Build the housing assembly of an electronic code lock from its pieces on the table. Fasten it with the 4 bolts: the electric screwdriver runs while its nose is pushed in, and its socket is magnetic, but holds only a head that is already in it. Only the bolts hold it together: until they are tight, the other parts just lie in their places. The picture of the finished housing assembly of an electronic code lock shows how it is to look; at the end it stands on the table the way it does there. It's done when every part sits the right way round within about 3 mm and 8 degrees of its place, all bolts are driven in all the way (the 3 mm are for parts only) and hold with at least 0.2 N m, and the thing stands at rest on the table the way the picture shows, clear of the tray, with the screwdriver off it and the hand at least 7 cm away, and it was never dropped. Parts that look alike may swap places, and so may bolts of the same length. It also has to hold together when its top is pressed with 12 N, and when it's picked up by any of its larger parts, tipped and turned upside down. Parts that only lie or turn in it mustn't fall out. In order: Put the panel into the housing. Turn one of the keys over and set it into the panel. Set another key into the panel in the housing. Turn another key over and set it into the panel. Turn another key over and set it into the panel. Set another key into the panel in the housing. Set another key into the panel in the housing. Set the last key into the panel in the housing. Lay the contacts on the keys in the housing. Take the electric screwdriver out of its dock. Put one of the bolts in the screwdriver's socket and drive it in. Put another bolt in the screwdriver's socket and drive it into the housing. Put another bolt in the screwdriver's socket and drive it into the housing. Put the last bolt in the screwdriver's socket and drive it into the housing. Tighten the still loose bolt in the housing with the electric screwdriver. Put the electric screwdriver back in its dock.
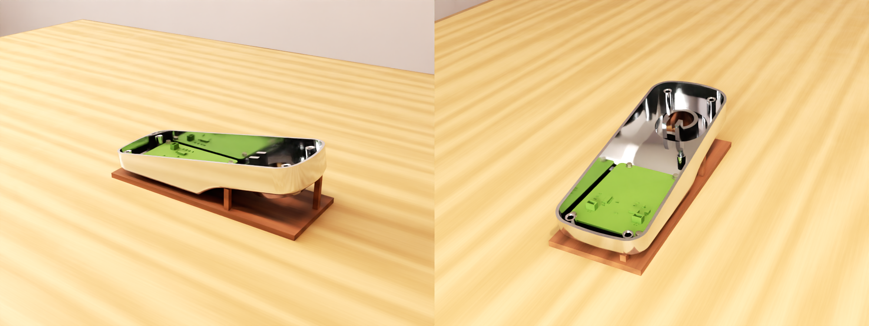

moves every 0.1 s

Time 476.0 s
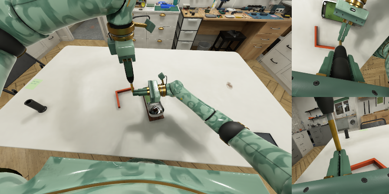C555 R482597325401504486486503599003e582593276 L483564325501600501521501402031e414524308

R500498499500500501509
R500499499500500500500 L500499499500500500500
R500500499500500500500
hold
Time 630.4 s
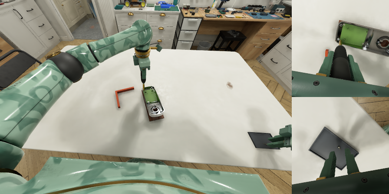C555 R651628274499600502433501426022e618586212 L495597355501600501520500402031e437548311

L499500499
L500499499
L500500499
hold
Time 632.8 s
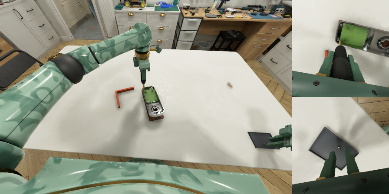C555 R651628274499600502433501426022e618586212 L495599355501600501520500402031e437550312

L500503499
hold
hold
L500504500
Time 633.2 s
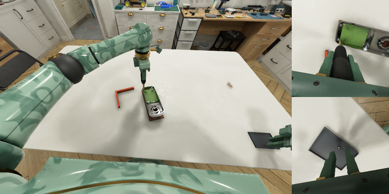C555 R651628274499600502433501426022e618586212 L495599355501600501520501402031e437550311

hold
hold
L500504499
hold
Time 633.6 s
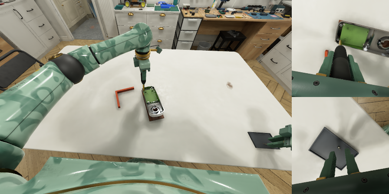C555 R651628274499600502433501426022e618586212 L495599355501600501520501402031e437550311

hold
hold
L500503500
hold
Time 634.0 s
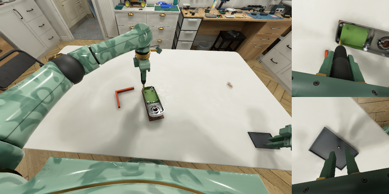C555 R651628274499600502433501426022e618586212 L495599355501600501520501402031e437550311

hold
hold
hold
hold
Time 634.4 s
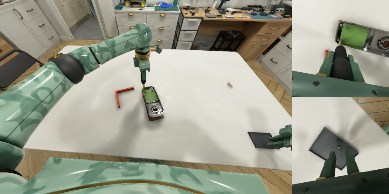C555 R651628274499600502433501426022e618586212 L495599355501600501520501402031e437550311

hold
hold
hold
L499503500
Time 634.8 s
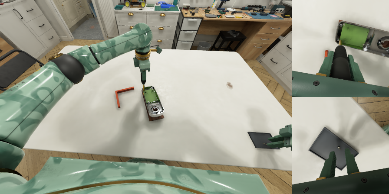C555 R651628274499600502433501426022e618586212 L495599355501600501520501402031e437550311

L499504500
hold
hold
hold
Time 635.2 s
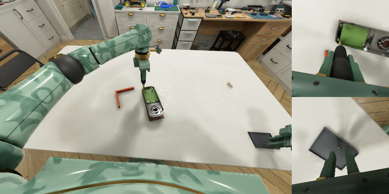C555 R651628274499600502433501426022e618586212 L495600355501600501520500402031e437550311

hold
hold
L500504499
hold
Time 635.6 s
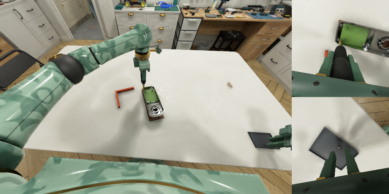C555 R651628274499600502433501426022e618586212 L495600355501600501520500402031e437550311

hold
hold
hold
hold
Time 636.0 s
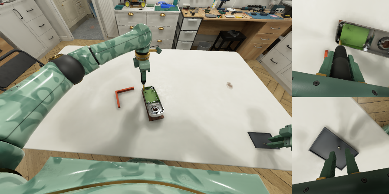C555 R651628274499600502433501426022e618586212 L495600355501600501520501402031e437550311

hold
hold
hold
hold
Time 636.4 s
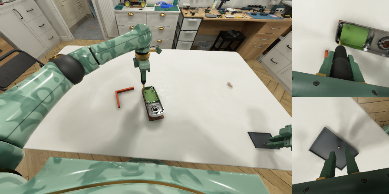C555 R651628274499600502433501426022e618586212 L495600355501600501520501402031e437550311

hold
hold
hold
hold
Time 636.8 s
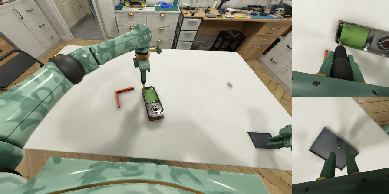C555 R651628274499600502433501426022e618586212 L495600355501600501520501402031e437550311

hold
hold
hold
hold
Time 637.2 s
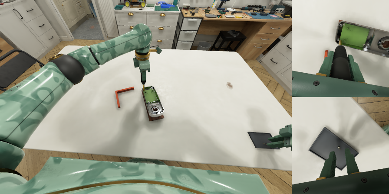C555 R651628274499600502433501426022e618586212 L495600355501600501520501402031e437550311

hold
hold
hold
hold
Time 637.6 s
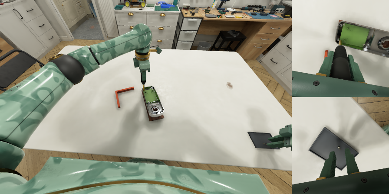C555 R651628274499600502433501426022e618586212 L495600355501600501520501402031e437550311

hold
hold
hold
hold
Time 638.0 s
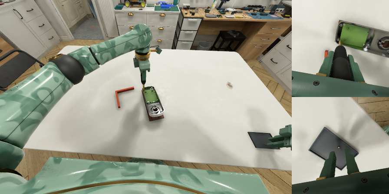C555 R651628274499600502433501426022e618586212 L495600355501600501520501402031e437550311

hold
hold
hold
hold
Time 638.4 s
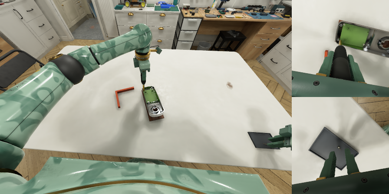C555 R651628274499600502433501426022e618586212 L495600355501600501520501402031e437550311

hold
hold
hold
hold
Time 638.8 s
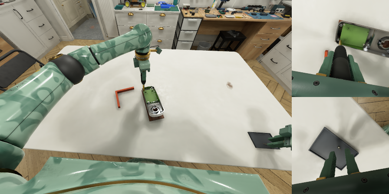C555 R651628274499600502433501426022e618586212 L495600355501600501520501402031e437550311

hold
hold
hold
hold
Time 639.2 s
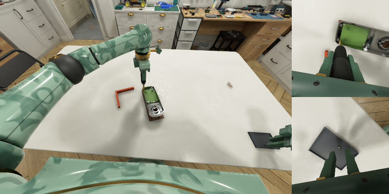C555 R651628274499600502433501426022e618586212 L495600355501600501520501402031e437550311

hold
hold
hold
hold
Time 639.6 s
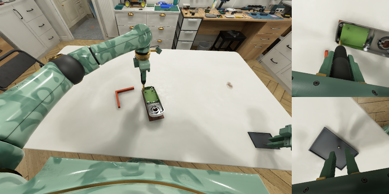C555 R651628274499600502433501426022e618586212 L495600355501600501520501402031e437550311

hold
hold
hold
hold
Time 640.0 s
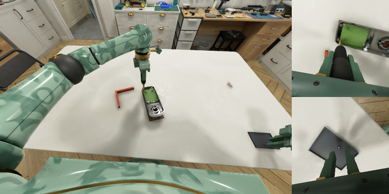C555 R651628274499600502433501426022e618586212 L495600355501600501520501402031e437550311

hold
hold
hold
hold
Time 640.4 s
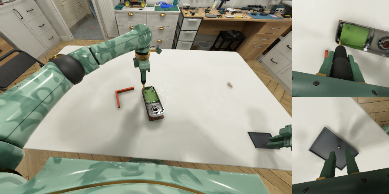C555 R651628274499600502433501426022e618586212 L495600355501600501520501402031e437550311

hold
hold
hold
hold
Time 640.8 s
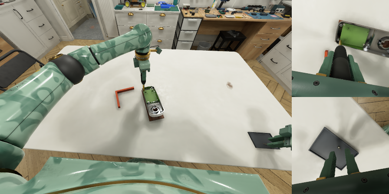C555 R651628274499600502433501426022e618586212 L495600355501600501520501402031e437550311

hold
hold
hold
hold
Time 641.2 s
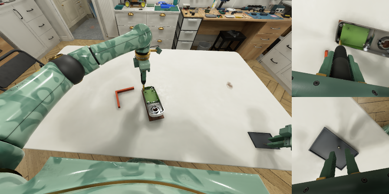C555 R651628274499600502433501426022e618586212 L495600355501600501520501402031e437550311

hold
hold
hold
hold
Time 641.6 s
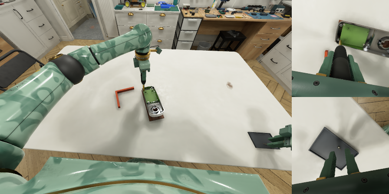C555 R651628274499600502433501426022e618586212 L495600355501600501520501402031e437550311

hold
hold
hold
hold
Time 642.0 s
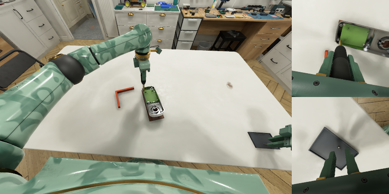C555 R651628274499600502433501426022e618586212 L495600355501600501520501402031e437550311

R500500500500500500497
R499502501500498500509 L500501499
R497506503500494500497 L500498499
R497510504500491500500 L500492499
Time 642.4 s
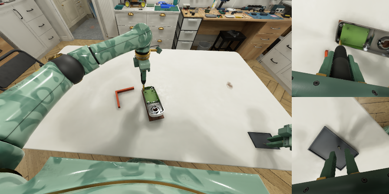C555 R651629275499600502436501424019e617587212 L495599355501600501520501402031e437550311

R498513502500489500500 L499483499
R499512500500492500497 L499467498
R500509499 L499457495
R500506500501499500497 L496454488
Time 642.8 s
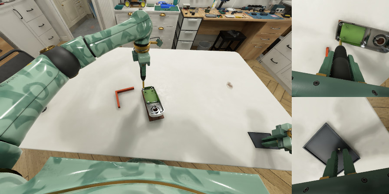C555 R650634276498600501444500417013e615589214 L495588354502600501520501402031e436543312

R499504500 L492457479
R499502499500500500497 L487464468
L483471460
R500499499500500499505 L481479457
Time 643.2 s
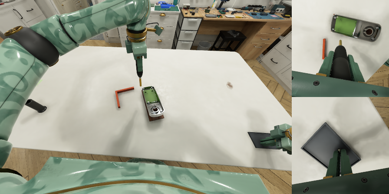C555 R650635276498600502444500417005e614590214 L490573342502600502520501402031e425532311

L481484457
L484487463
R500500500 L488487473e484491494
L493489483498499500500
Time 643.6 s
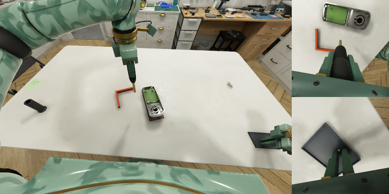C555 R650635276499600502445501417009e614590214 L484568328502600501520501402031e415526308

L496490491
L498492495
L499494498
L499497499
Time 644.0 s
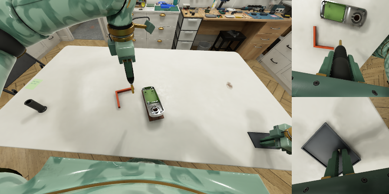C555 R650636276499600502445501417009e614590214 L483565325502600500521499402031e414524307

hold
L500498500
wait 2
L500499499
R500499500500500500497
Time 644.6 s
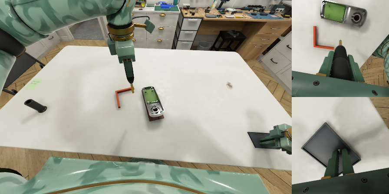C555 R650636276499600502445501417009e614590214 L483565325502600500521499402031e414524307

hold
hold
R500500499500500500497
hold
